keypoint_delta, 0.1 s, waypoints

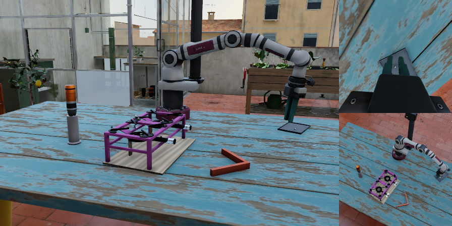R 499 304 1153, -7 99 9, -32 -11 94, 14. Camera 364, 0 24 97, 100 -1 0

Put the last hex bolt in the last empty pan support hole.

R531513529502499478502505478
